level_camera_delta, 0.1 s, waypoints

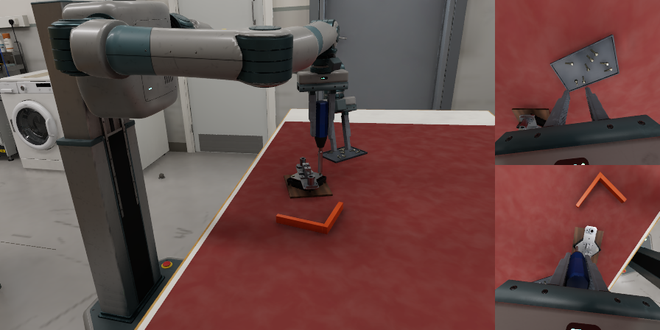R 190 319 1004, 0 100 0, -100 0 -3, 34. L 294 441 1196, 8 94 -34, 97 0 24, 39. Base. Camera 488, -2 38 93, 100 6 0

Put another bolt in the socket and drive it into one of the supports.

R499502500500500500490 L500503500500500500469 B500500500
